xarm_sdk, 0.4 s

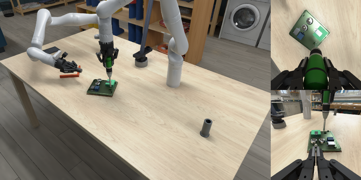R 462 -159 103, -48 83 -27, 87 50 0, 2. L 392 68 210, 0 -1 -100, -95 32 0, 40. Camera 1103 897 831, -60 -52 -61, -66 75 0
right.set_servo_cartesian([462.2, -158.7, 102.6, -179.4, -74.1, 119.2])
right.set_gripper_position(17)
left.set_servo_cartesian([392.3, 68.2, 210.4, -179.9, -0.4, -108.4])
left.set_gripper_position(393)

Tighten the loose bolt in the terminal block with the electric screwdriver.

right.set_servo_cartesian([462.2, -158.6, 102.6, -179.4, -74.1, 119.2])
right.set_gripper_position(0)
left.set_servo_cartesian([390.7, 67.5, 200.9, -179.9, -0.5, -110.1])
left.set_gripper_position(296)
